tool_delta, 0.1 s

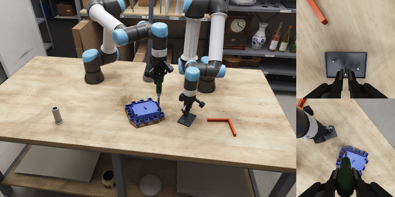R 56 638 1014, 1 100 0, -77 1 -63, 30. L 228 869 1005, -1 100 1, -53 0 -85, 11. Camera 917, 0 60 80, 100 0 0

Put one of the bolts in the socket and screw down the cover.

R498500504500500500480 L500500500
